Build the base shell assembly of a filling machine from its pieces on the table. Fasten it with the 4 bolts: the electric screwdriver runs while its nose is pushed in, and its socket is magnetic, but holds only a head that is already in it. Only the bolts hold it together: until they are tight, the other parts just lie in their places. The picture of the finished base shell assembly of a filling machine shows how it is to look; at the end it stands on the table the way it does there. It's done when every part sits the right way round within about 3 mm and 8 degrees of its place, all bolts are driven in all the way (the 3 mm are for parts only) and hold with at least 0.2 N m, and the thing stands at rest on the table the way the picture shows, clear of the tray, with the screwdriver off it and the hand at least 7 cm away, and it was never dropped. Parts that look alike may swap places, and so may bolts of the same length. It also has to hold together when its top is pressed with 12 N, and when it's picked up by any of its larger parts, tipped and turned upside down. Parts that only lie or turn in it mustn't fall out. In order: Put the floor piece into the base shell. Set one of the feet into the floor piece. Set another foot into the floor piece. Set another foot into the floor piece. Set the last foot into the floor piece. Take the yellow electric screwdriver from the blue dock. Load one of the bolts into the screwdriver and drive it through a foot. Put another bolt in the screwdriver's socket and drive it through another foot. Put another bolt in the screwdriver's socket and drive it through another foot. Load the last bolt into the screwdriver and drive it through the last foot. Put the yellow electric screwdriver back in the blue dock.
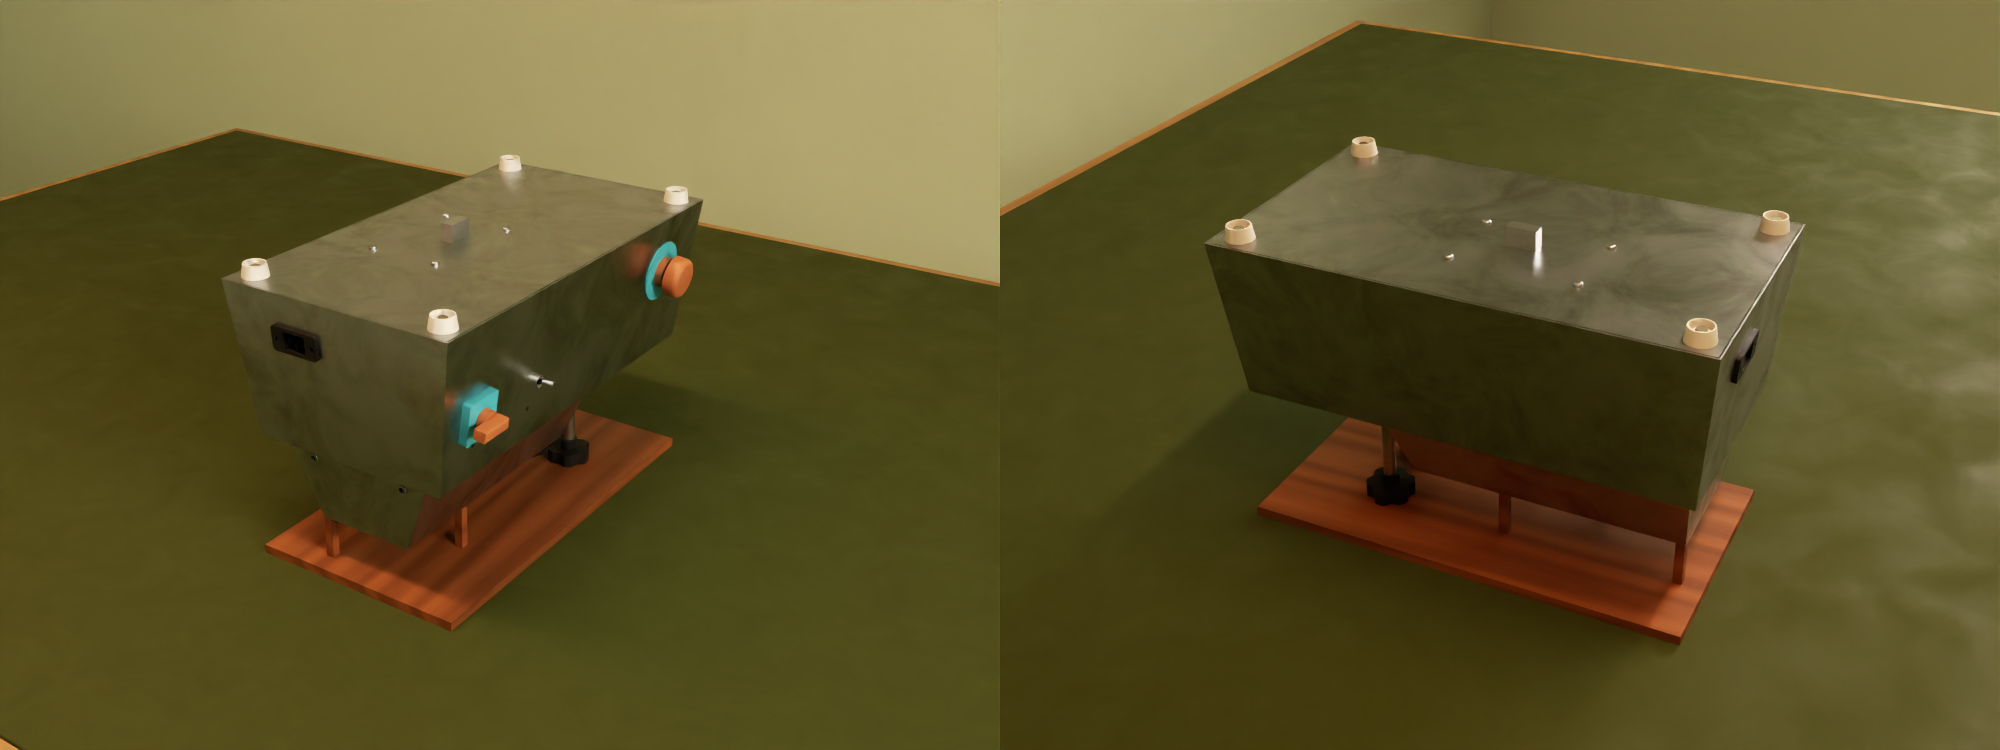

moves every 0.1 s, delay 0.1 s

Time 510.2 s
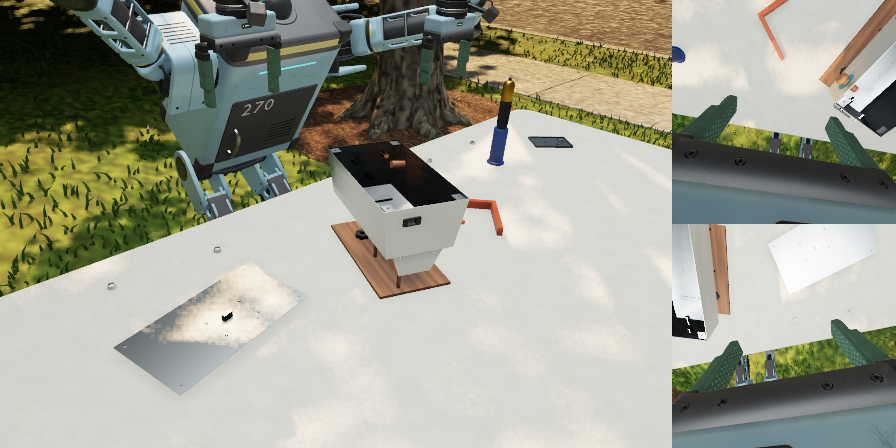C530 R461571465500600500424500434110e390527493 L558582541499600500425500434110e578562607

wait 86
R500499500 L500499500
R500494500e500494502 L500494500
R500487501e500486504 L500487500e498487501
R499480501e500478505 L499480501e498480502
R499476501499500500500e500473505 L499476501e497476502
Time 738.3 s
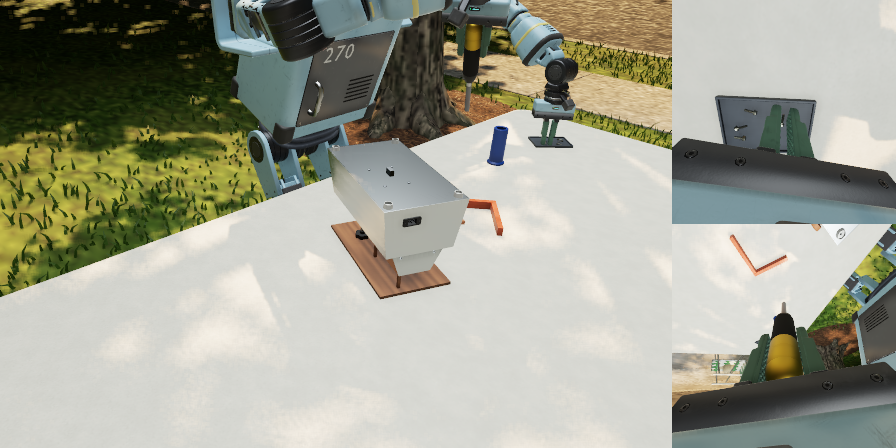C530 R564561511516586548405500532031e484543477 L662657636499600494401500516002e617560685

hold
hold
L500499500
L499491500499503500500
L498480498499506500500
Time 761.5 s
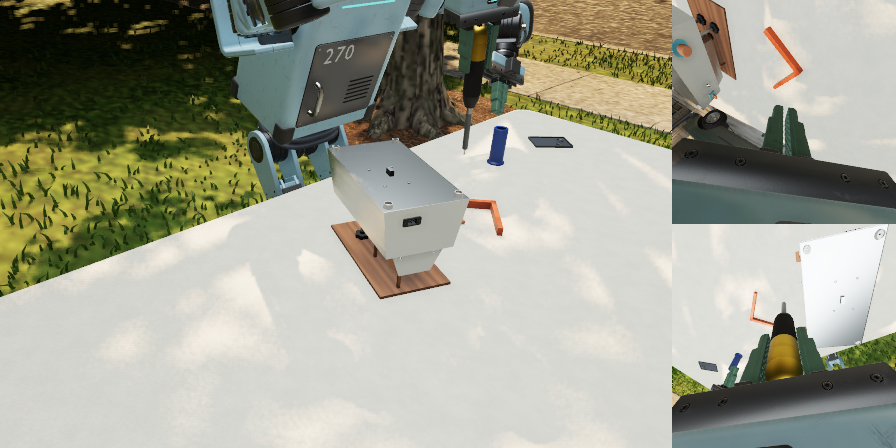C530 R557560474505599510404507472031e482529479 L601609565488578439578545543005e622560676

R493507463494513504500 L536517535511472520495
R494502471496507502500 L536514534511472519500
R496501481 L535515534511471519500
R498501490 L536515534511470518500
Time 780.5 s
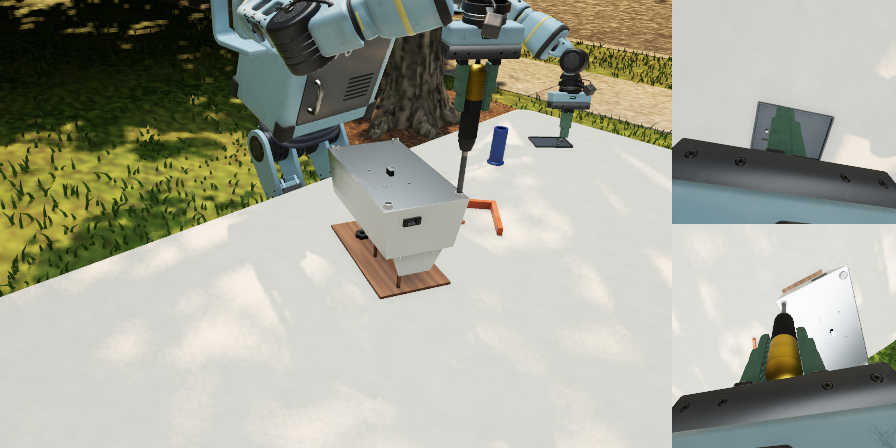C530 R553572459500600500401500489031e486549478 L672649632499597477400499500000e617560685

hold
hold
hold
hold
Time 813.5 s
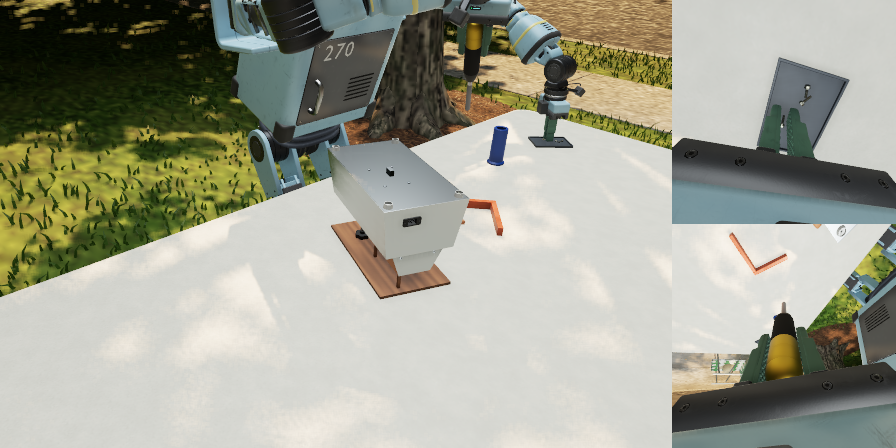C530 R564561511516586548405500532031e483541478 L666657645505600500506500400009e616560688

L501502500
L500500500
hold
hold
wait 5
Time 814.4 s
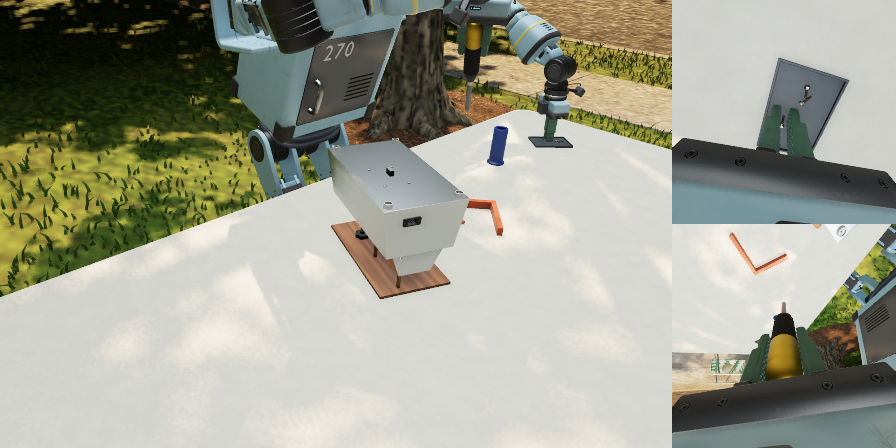C530 R564561511516586548405500532031e483541478 L666657645505600500506500400009e616560688

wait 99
L500500500500500500491
hold
hold
L499494500499502500500
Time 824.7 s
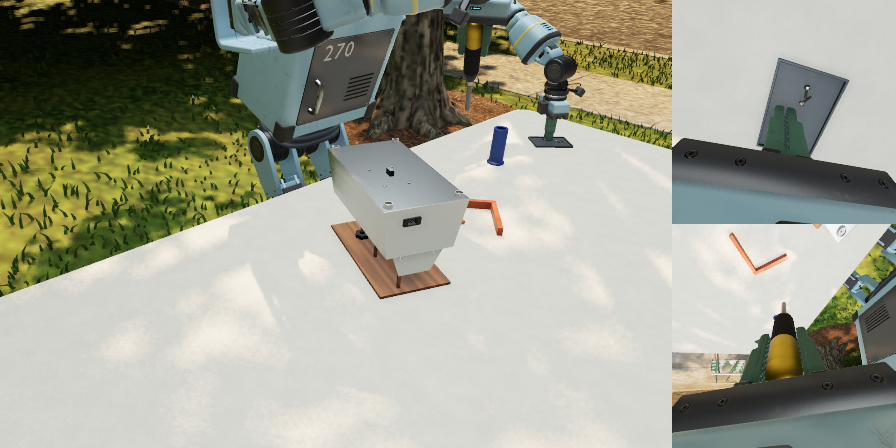C530 R564561511516586548405500532031e483541478 L666657645505600500506500400002e616560688

L499483499499506500500
L495473494498516499500
L488468484497527498500
L481469476496536497500
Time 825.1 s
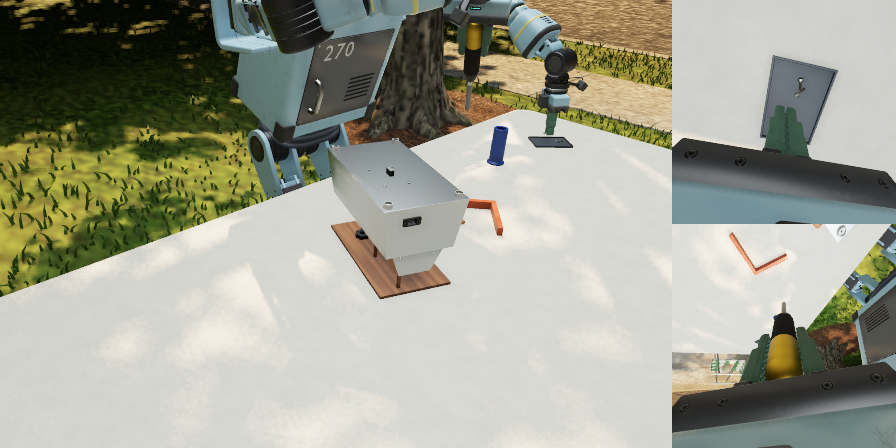C530 R564561511516586548405500532031e483541478 L665648643506600497488497401002e613553691

L475476470495542497500
L472480466495544496500
L472481466495544496500
L472481466494545496500
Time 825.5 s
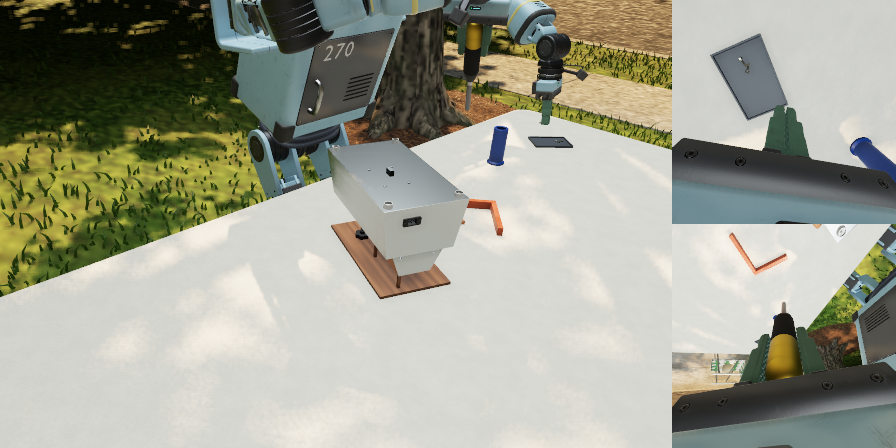C530 R564561511516586548405500532031e483541478 L653638630506599486432494427002e611547694

L472480466494545496500
L472481467495544495500
L471482466495544494500
L470483466494544493500
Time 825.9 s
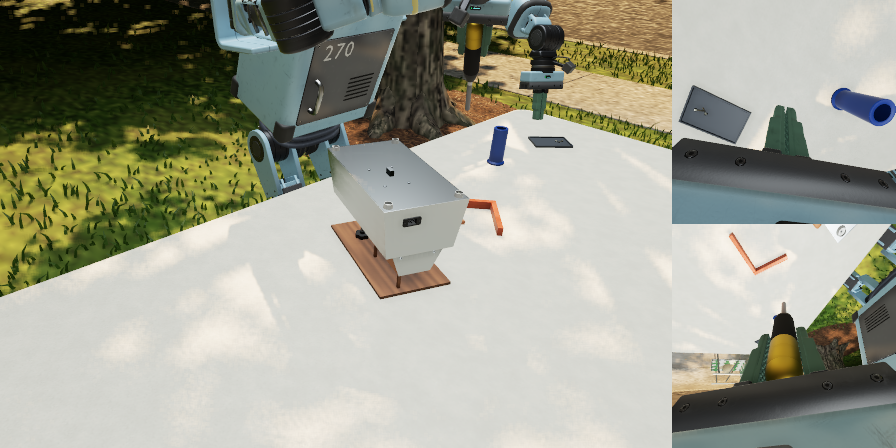C530 R564561511516586548405500532031e483541478 L641629615500597475401497488002e612547693

L470485466493543491500
L470486465491543488500
L471487465491542486500
L471488465490542485500
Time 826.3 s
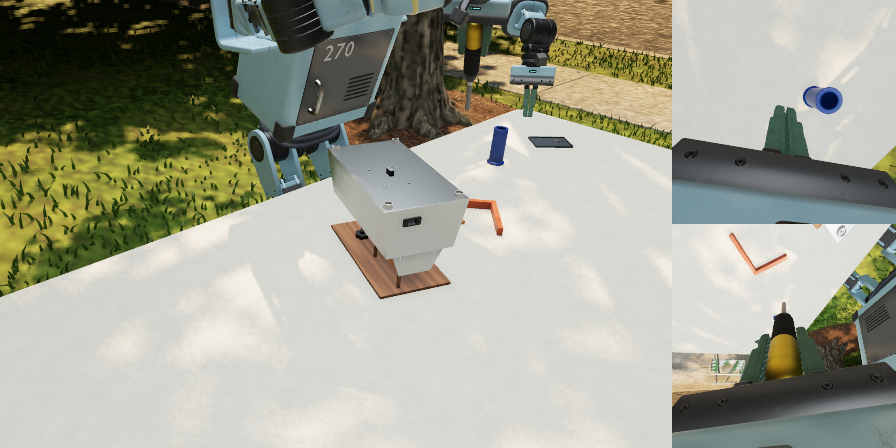C530 R564561511516586548405500532031e483541478 L628623600496594466415514551002e614551691

L470489465490542485500
L470489465490541485500
L469489465490541485500e511518481
L470489465490541484500
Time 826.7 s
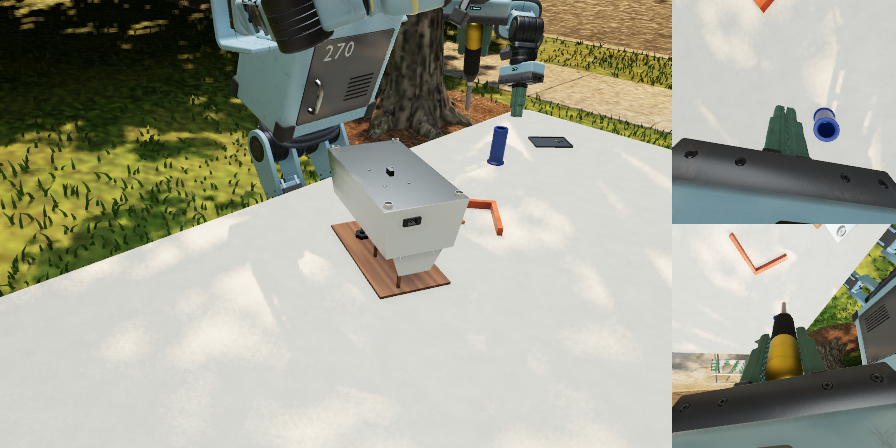C530 R564561511516586548405500532031e483541478 L614618584491589456467539586002e618559684

L470489464489540482500
L470489464488539480500
L471490465488538478500
L471489465487536477500
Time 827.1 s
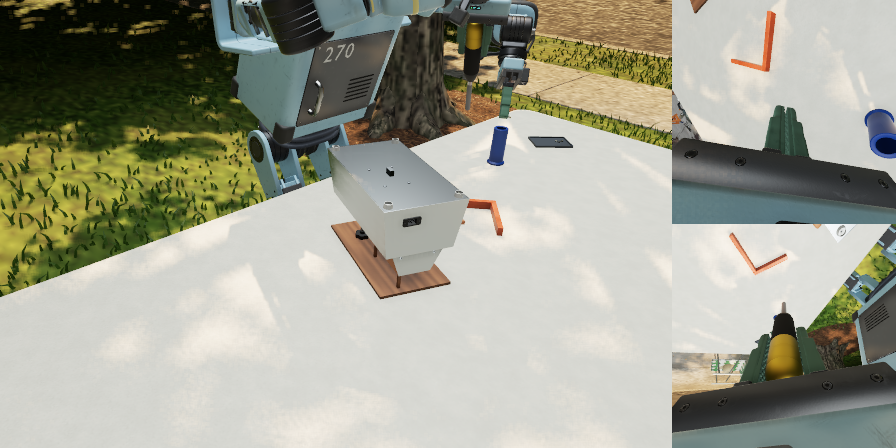C530 R564561511516586548405500532031e484541478 L601613569487584448533553578002e623569671

L471488464486535476500
L471488465486535475500
L470488466486535475500
L470488467487534476500
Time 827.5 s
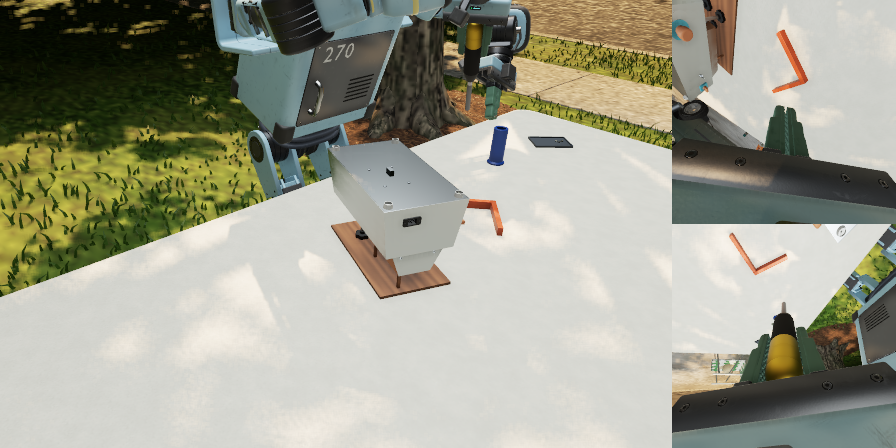C530 R564561511516586548405500532031e484541478 L588608553486577438584542533002e625577656

L472488469487532478500
L476489473488529480500
L479491477490524483500
L484494483493518487500
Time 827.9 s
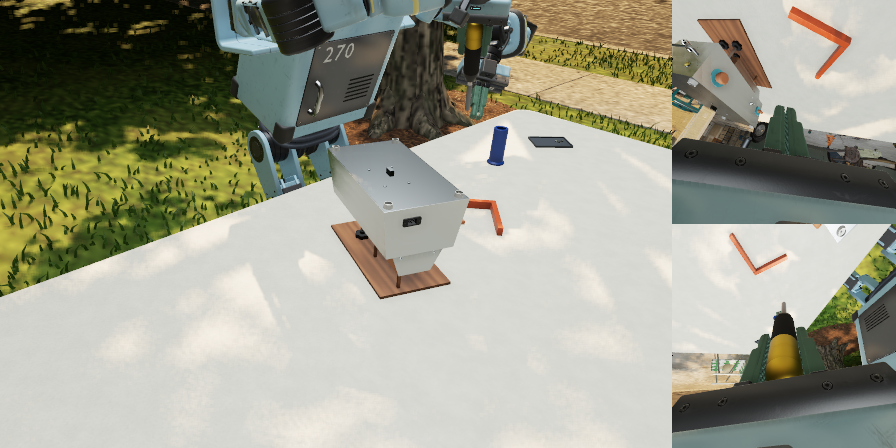C530 R564561511516586548405500532031e484541478 L577603540479571433598513484002e626579641

L489496489495512492500
L494497495497507496500
L498499499
hold
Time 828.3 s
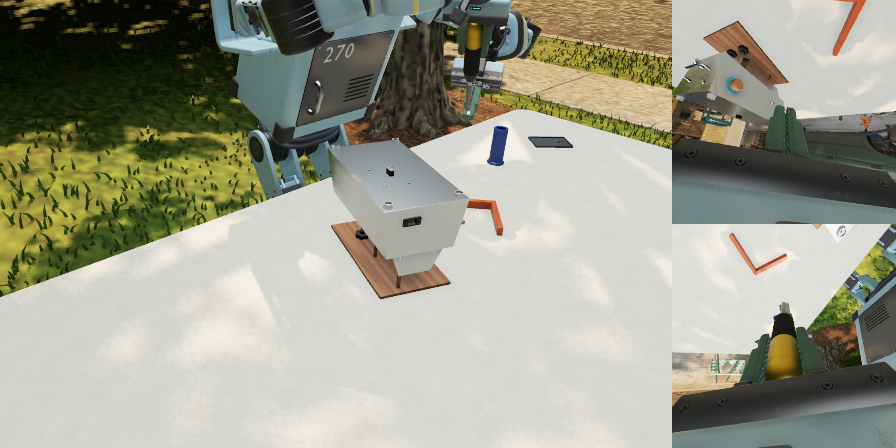C530 R564561511516586548405500532031e484541478 L573602536476569432595501468002e626579637

L500500500500500500500
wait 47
R500500502
R501501503
R502501504
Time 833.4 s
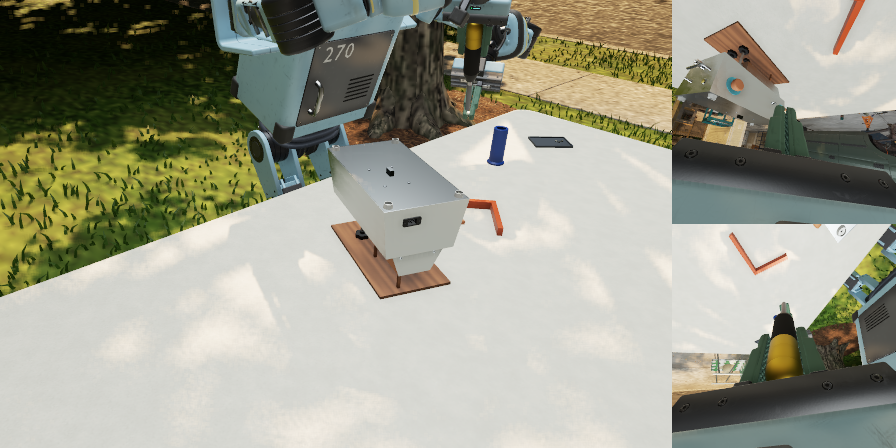C530 R564561512516586548405500532031e484541478 L573602536476569432595501468002e626579637

R503501505
R503501505
R503502504
R502502503
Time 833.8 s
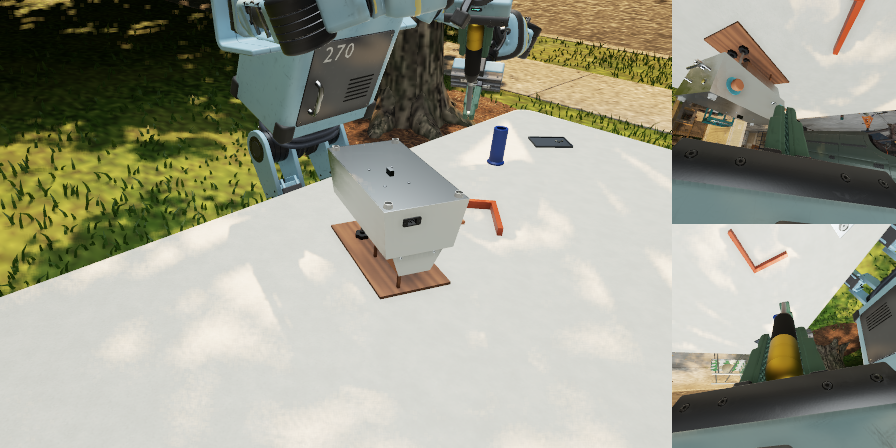C530 R565562514516586548405500532031e485542478 L573602536476569432595501468002e626579637

R501502503
R500501502
R500501501
R500501500
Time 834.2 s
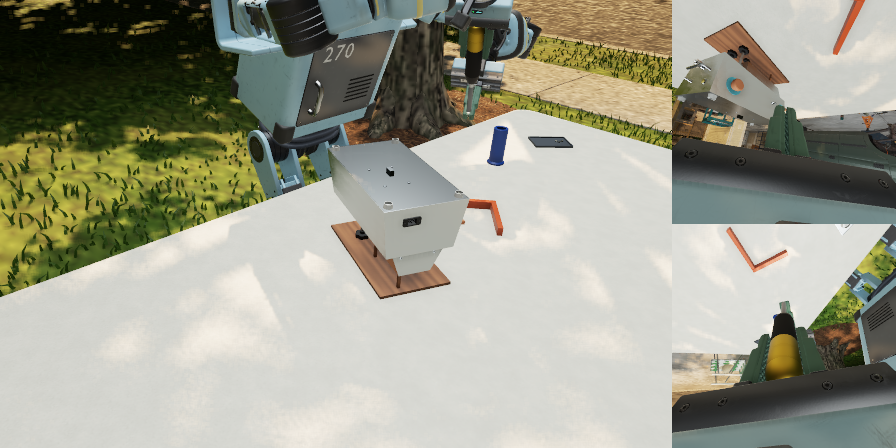C530 R566563515516586548405500532031e485542478 L573602536476569432595501468002e626579637

R500501501
hold
R500500501
R500501501
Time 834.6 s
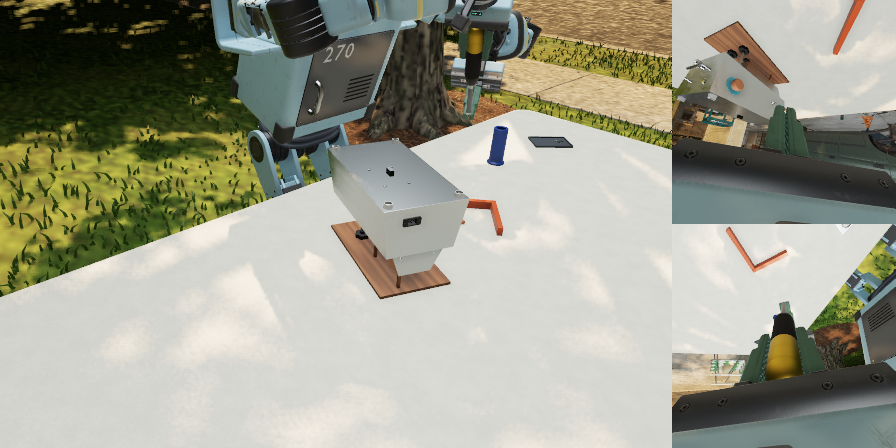C530 R566564515516586548405500532031e485543478 L573602536476569432595501468002e626579637

hold
R500501501 L500499500
hold
R500499500 L500499500
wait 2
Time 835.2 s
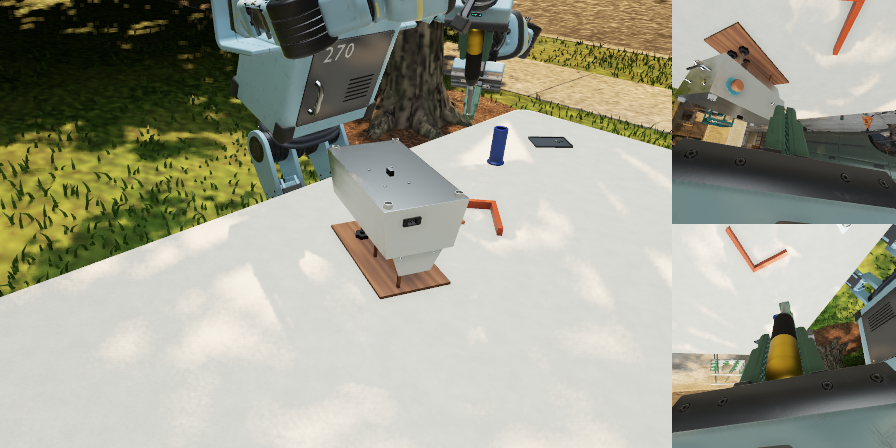C530 R566564515516586548405500532031e485543478 L573602536476569432595501468002e626579637

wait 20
R500500502
hold
R502500502
R502500500
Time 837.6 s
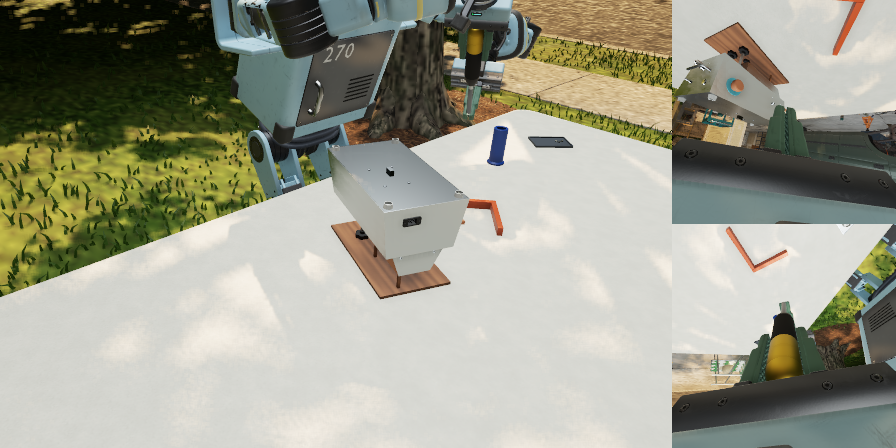C530 R566564516516587547405500532031e486543478 L573602536476569432595501468002e626579638

R501501499
R500502498
R498502498
R497501499
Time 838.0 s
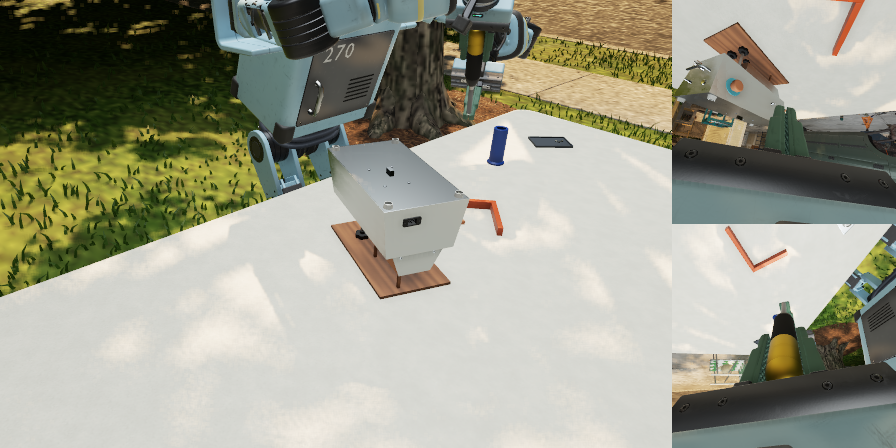C530 R566565515516586549405499532031e485543478 L573602536476569432595501468002e626579637

R497501501
R498500502
R499499503
R500499503
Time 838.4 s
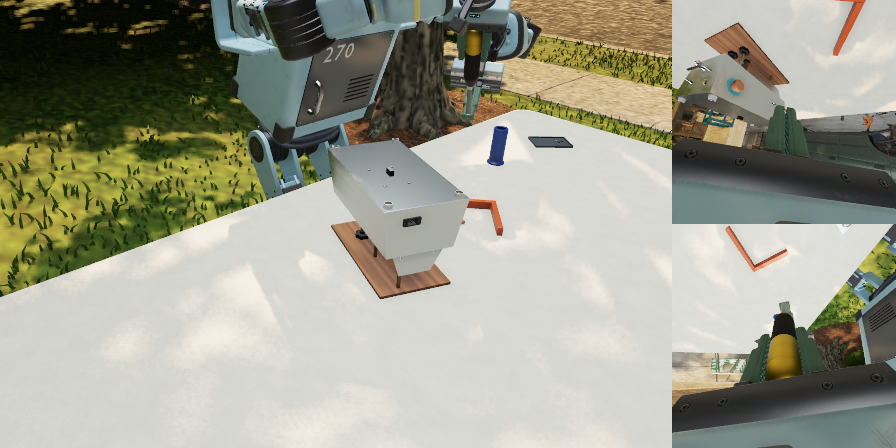C530 R565564516517586548405500533031e484543478 L573602536476569432595501468002e626579637

R501499503
R502499502
R503499501
R503500500
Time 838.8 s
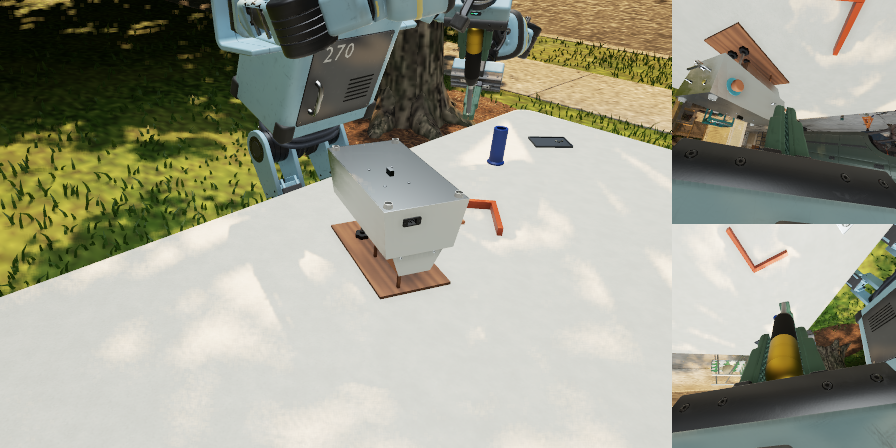C530 R566564516516587547405500532031e486543478 L573602536476569432595501468002e626579638

R501501499
R499501499
hold
R499500501
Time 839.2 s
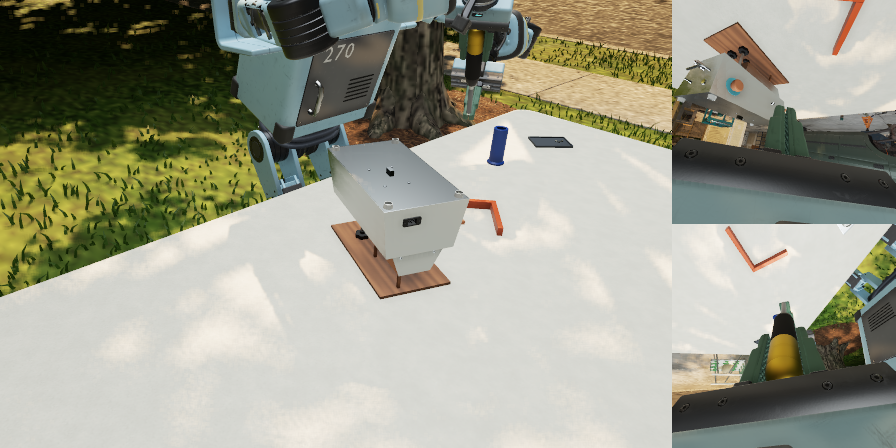C530 R566564515516586548405500532031e485543478 L573602536476569432595501468002e626579637

hold
hold
hold
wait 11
R500500500500498499500
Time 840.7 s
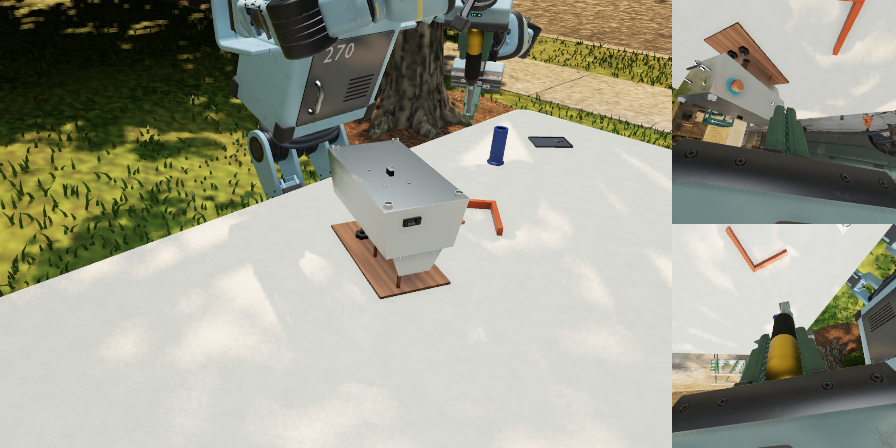C530 R566564515516586548405500532031e485543478 L573602536476569432595501468002e626579638

R500500500498489494500
R501500501496481490500
R501500501496478488500
R500501501496478488500
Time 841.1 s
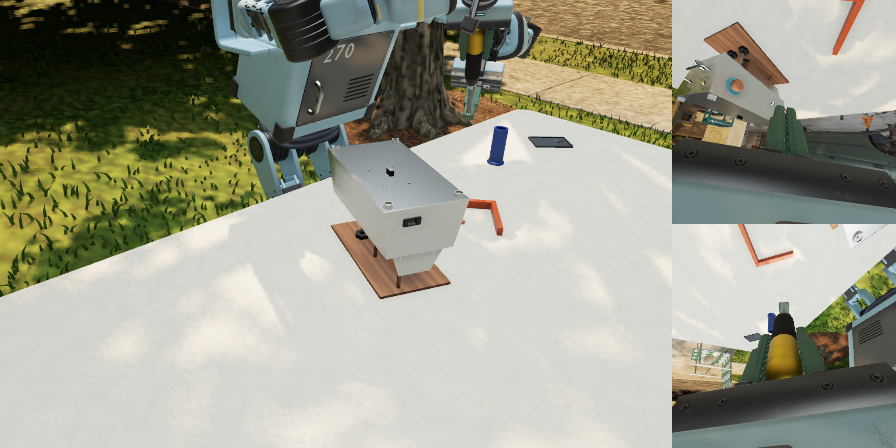C530 R566564516516587548401513508031e486545478 L573602536476569432595501468002e626579638

R499501500496478488500
R499500500496477487500
R500500500496477488500
R500500501496478488500e502501501
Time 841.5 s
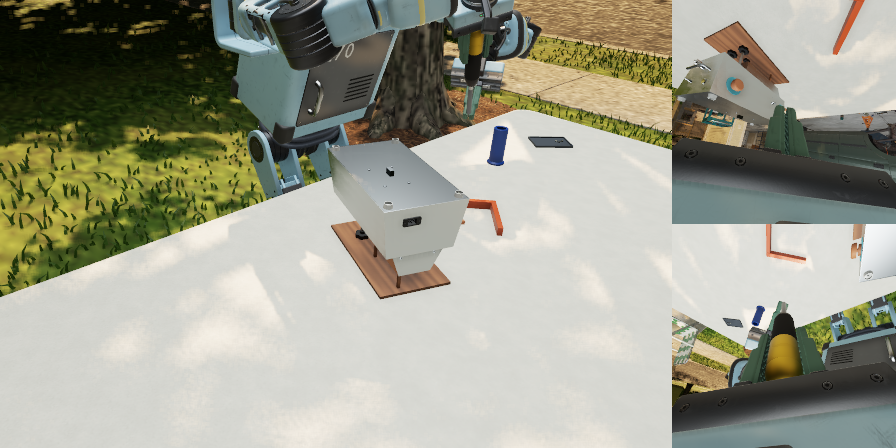C530 R566565516515586548409531474031e487547479 L573602536476569432595501468001e626579637

R500499501496478488500
R499499500496477488500
R500500500496477488500
R500499500496478488500
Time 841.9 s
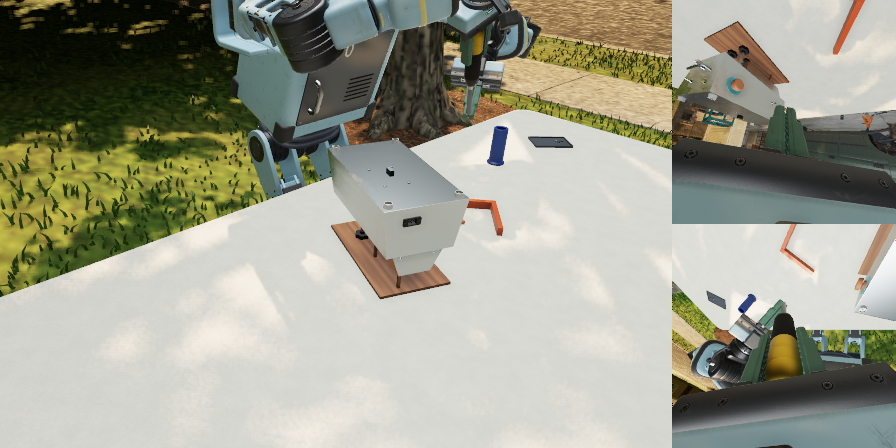C530 R566565516515587548430544443031e488549479 L573602536476569432595501468001e626579638

R500499500496478488500
R500500500497479489500
R500500500498488494500
hold
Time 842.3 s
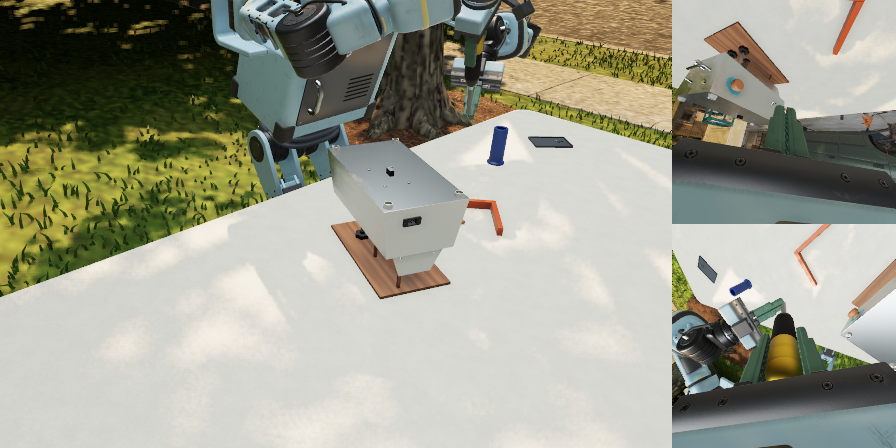C530 R566565516515587548456549425031e489551479 L573602536476569432595501468002e626579638

hold
R499499500500500500500
hold
hold
hold
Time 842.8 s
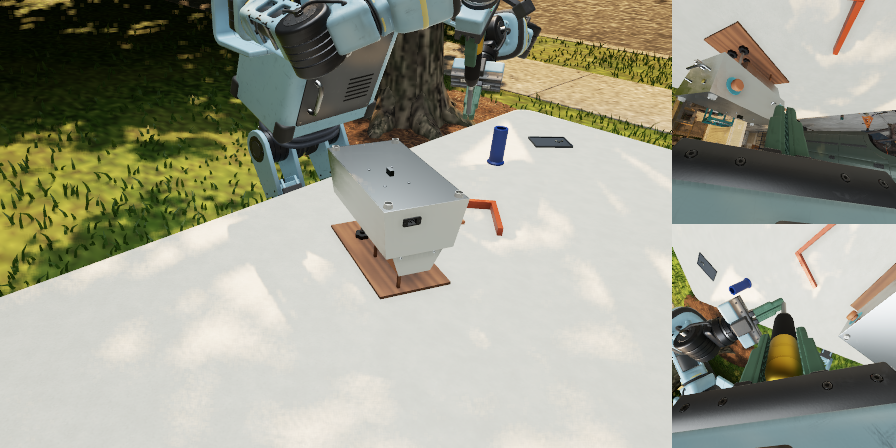C530 R566565516515587548456549425031e489551479 L573602536476569432595501468002e626579638

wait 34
L500501500500500500514
L500501500500500500508
hold
hold
L500499501
R497494497500501500500 L502495506
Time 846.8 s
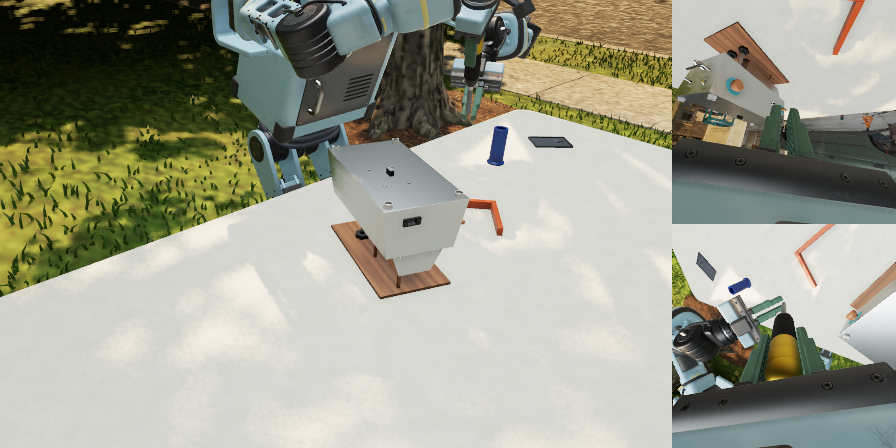C530 R566565516515587547456549425031e489550479 L573602536476569432595501468009e626579638

R493487494499503501500 L505489513501498501500
R480487493496509505500 L514493520504489507500
R466493495494516509500 L524502525508479514503
R455495495492521511500e465485488 L530509529511470520503
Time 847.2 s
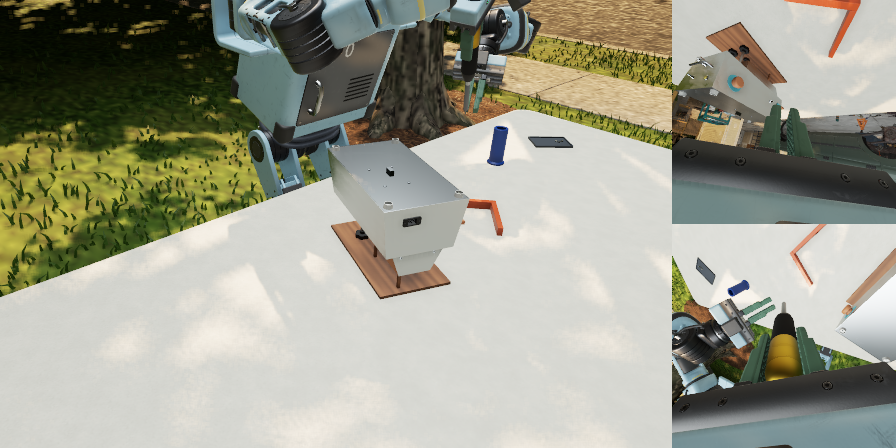C530 R560561513515590542446543428031e482547477 L578599543479570432597510480010e627575648

R451495494491522512500 L534513531513464524495
R448495494491523512500e460479493 L536515534514461526500
R448496495491524511500e457474496 L537516536514460526490
R449499495490524510500 L536517537514459526500
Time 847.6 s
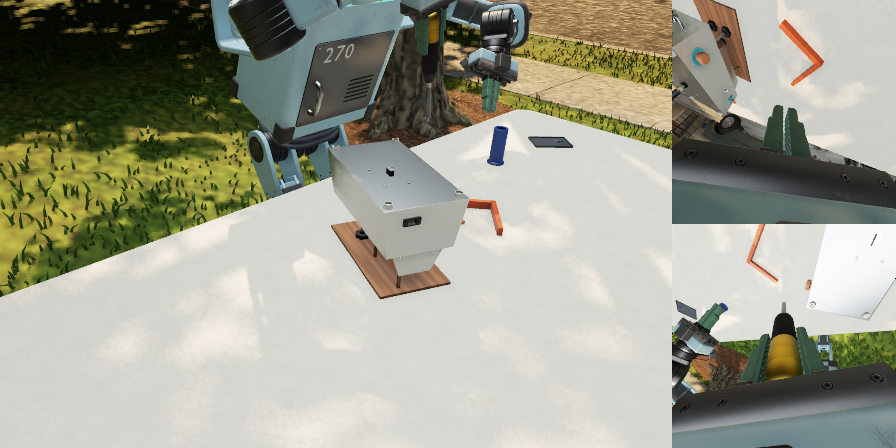C530 R538559511510596525418522447031e464537473 L593605557488577438583542537000e625571665

R449502494490524510500 L535518537514459526500
R452502494490523508500e459482504 L535516535512459525500
R453505493491522507500 L536518534511457524500
R458504495493515504500e461492505 L537517534509456520500
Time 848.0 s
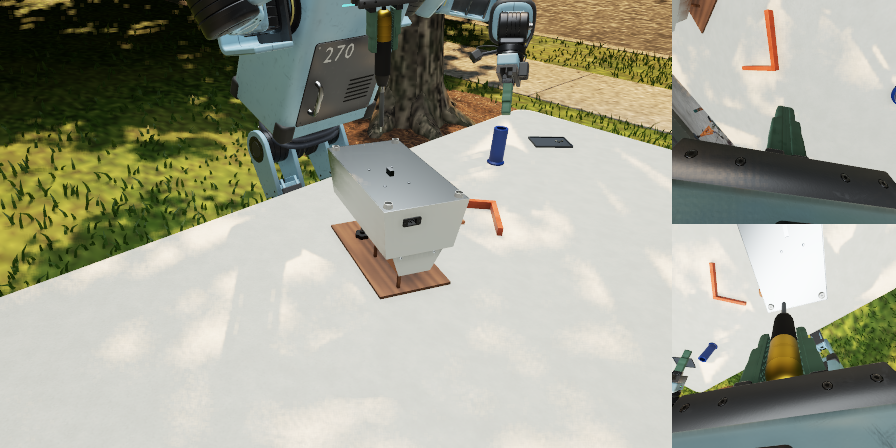C530 R516560509503600506403504477031e446531475 L608612572493585448524552582000e620562679

R463507498496509503500 L537519535508454519500
R472500500 L538512533507454516500
R481498500 L539512534507453515500
R490500500 L538516535506453516500
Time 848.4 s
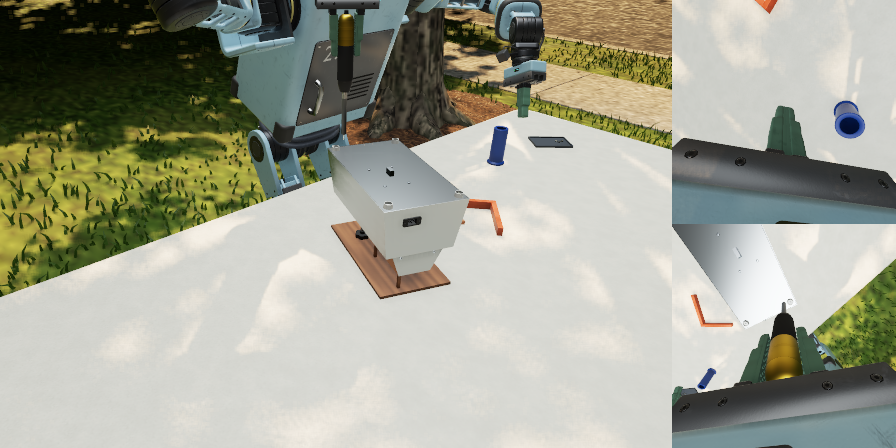C530 R501562508500600501401500489031e434532476 L625619588502590457451539578000e616555688

L537516535506453515500
L537517536506452515500
L536517535504452514500
L537516534502451511500
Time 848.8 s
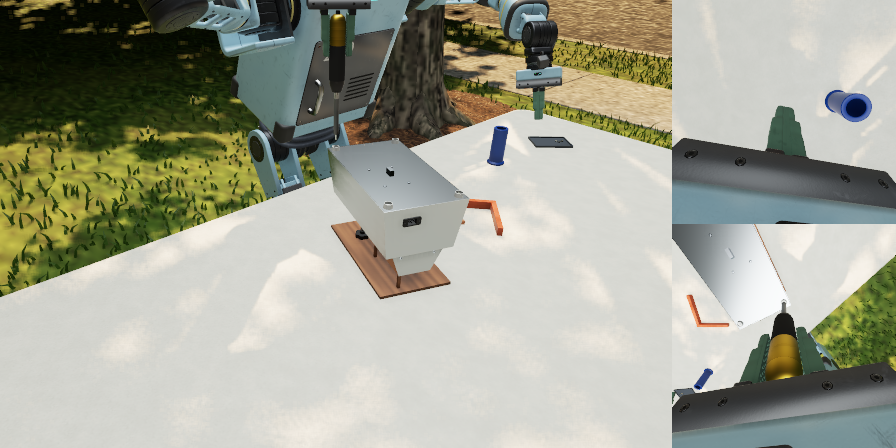C530 R500562508500600501401500489031e434532476 L641626603508595469405516525000e614552691

L537516534501450508500
L537515534500451505500
L537514534500451504500
L535514534499451503500
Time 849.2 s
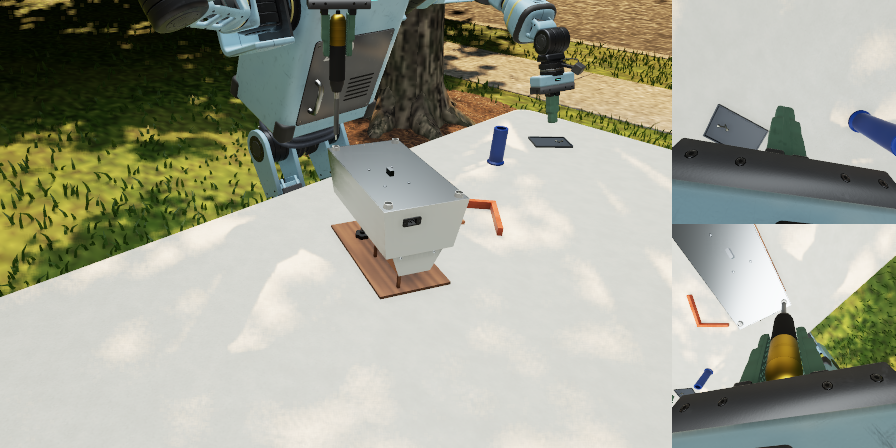C530 R500562508500600501401500489031e434532476 L658633618517596479412505452000e614551691

L533514534499451503500
L531513532499454503500
L529512529499459502500
L522517522500467501500
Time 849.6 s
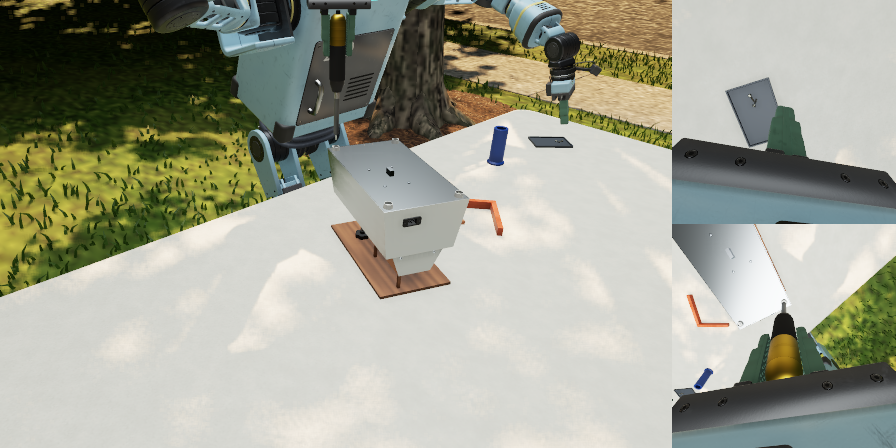C530 R500562508500600501401500489031e434532476 L672639632522597492465500406000e615555690

L515524515499475501500
L507524507499484500500
L503519503500491499500
L500511500
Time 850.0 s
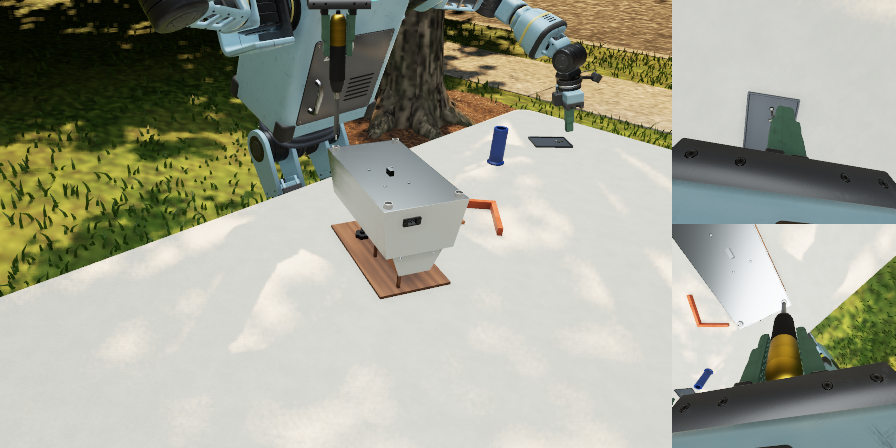C530 R500562508500600501401500489031e434532476 L678648638522598499498499400000e616561686

hold
L500500500500500500500
hold
hold
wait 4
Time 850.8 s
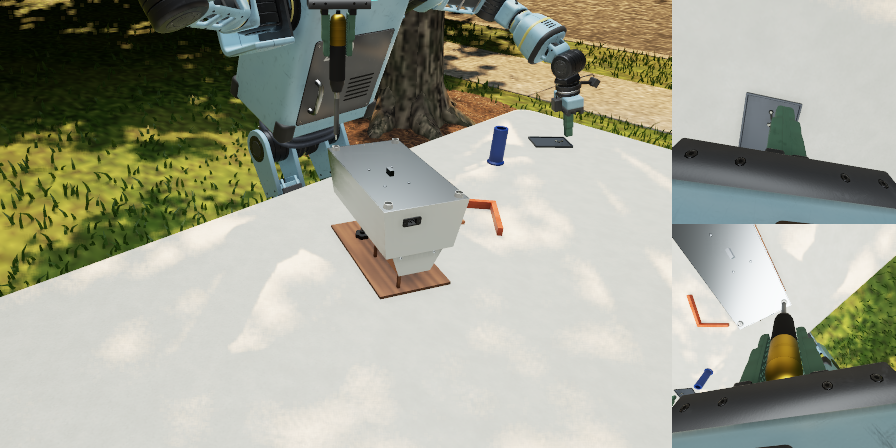C530 R500562508500600501401500489031e434532476 L678650638522597500500499400000e616562686

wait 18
R500500501
R500502503
R500504504
R499504503
R499504502
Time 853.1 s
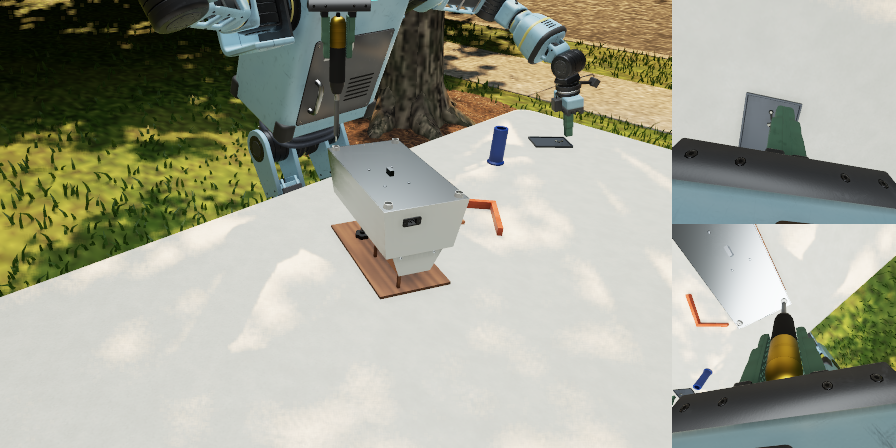C530 R500564509500600501401500489031e434533476 L678650638522597500500499400000e616562686

R500504501
R500504500
R500503500
R500502500
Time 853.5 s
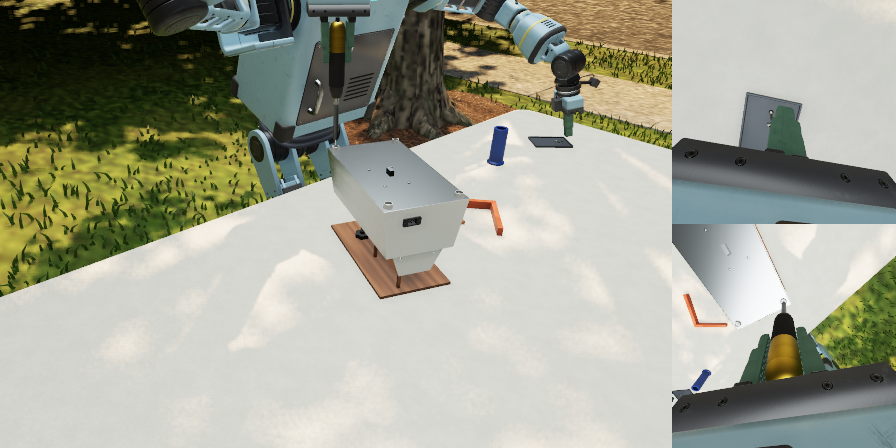C530 R500566509500600501401500489031e433534476 L678650638522597500500499400000e616562686

R500501500
R500501500
R500501500
R500502501
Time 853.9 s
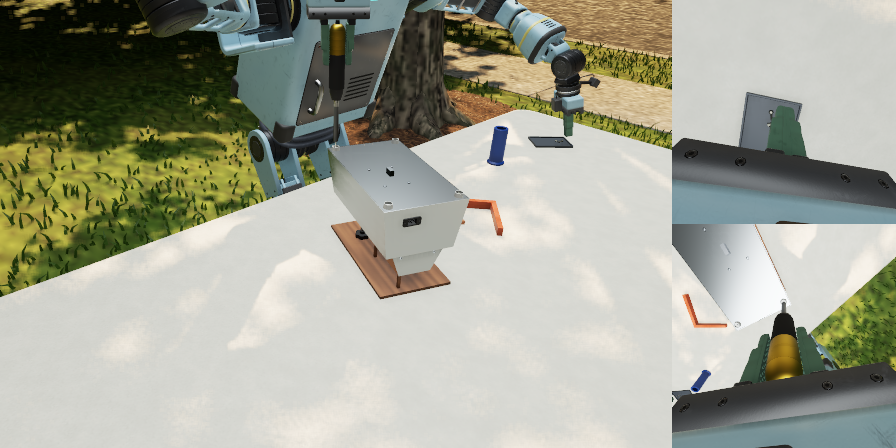C530 R500567509500600501401500489031e433534476 L678650638522597500500499400000e616562686

R500502501
R499501500
hold
R499501499
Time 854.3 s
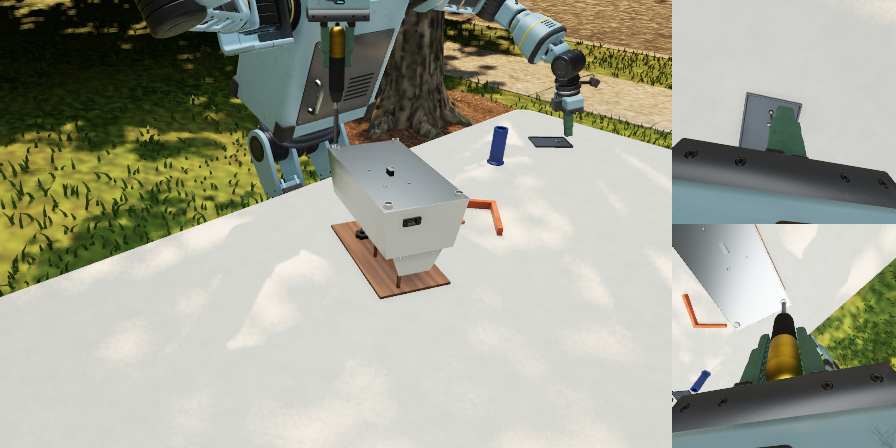C530 R500568509500600501401501489031e433535476 L678650638522597500500499400000e616562686

R500501499500500501500
R500499500500500500500
R500497501500500500500
hold
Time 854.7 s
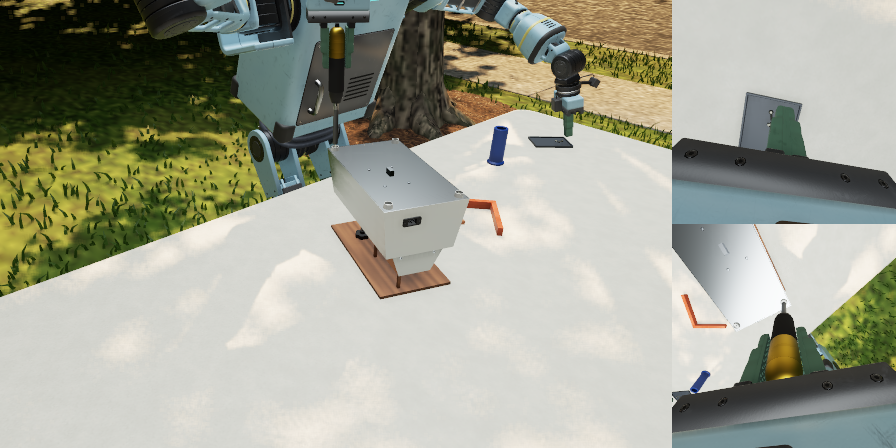C530 R499568509500600501401500489031e433535476 L678650638522597500500499400000e616562686

R500499500
hold
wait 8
R500498500
R500497500
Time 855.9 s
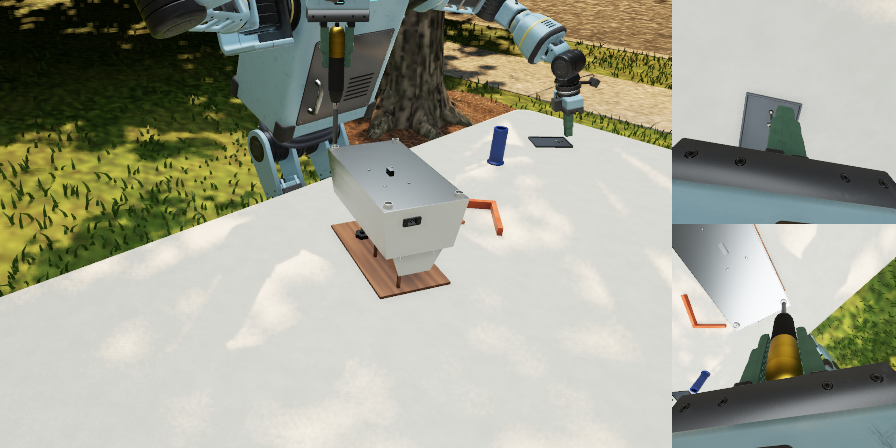C530 R499568509500600501401500489031e433535476 L678650638522597500500499400000e616562686

R501497501
hold
R501500501
hold
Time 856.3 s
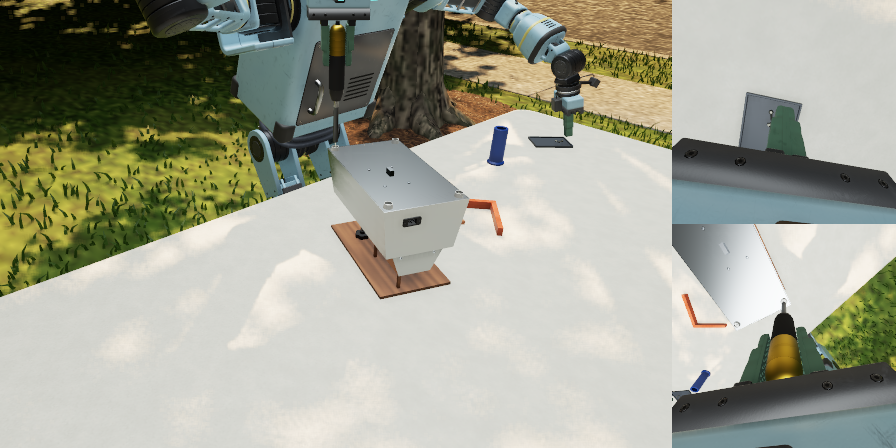C530 R500567509500600501401500489031e433534476 L678650638522597500500499400000e616562686

R500501500
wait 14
R500499500
R500498500
hold
